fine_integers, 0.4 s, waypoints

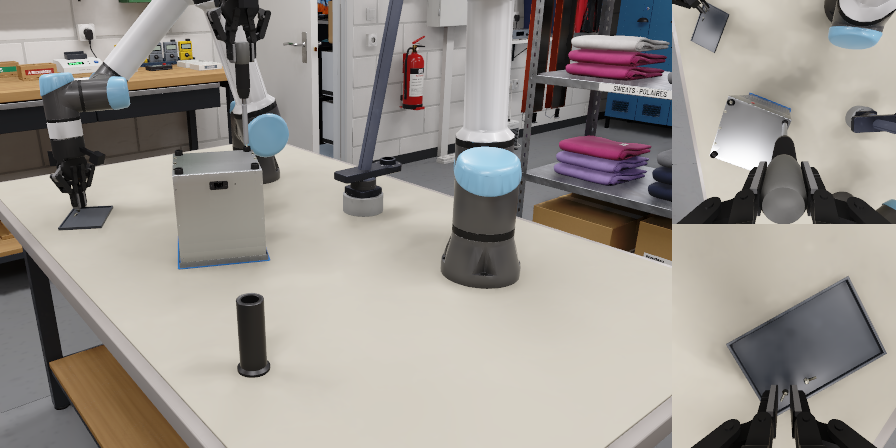R 558 -425 800, -1 10 -100, 86 51 5, 12. L 297 -42 1161, 1 1 -100, -100 6 -1, 34. Camera 964 1124 1275, -58 -74 -35, -79 62 0
55766,-42527,79995,-15170,-26856,-1284,1199,29682,-4184,116113,-21440,22703,32,3373

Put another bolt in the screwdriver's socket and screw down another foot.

55664,-42309,79273,-15159,-26870,-1302,1199,29680,-4177,116135,-21441,22704,20,2424
